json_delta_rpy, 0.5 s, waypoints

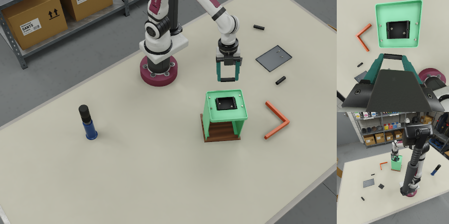R 335 77 1001, 17 1 -99, -63 -77 -12, 53. Camera 898 -643 2135, -43 33 -84, 61 79 0

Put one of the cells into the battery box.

{"arm": {"position": {"x": 57.0, "y": -50.0, "z": -18.2}, "rotation": {"roll": -7.2, "pitch": -4.4, "yaw": 6.8}, "grip": 0.54}}
